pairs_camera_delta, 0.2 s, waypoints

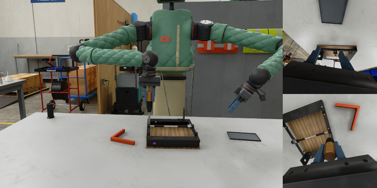R 42 28 1196, 0 98 18, -99 -2 10, 30. L 457 74 1170, -53 76 37, -36 19 -91, 60. Camera 475, 0 -98 -21

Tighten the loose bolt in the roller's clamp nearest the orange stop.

R: position x=-2 y=+3 z=+1 rotation rx=+0.2 ry=+0.0 rz=-0.2 grip=-10 | L: position x=+0 y=+0 z=+0 rotation rx=+0.1 ry=+0.0 rz=+0.0
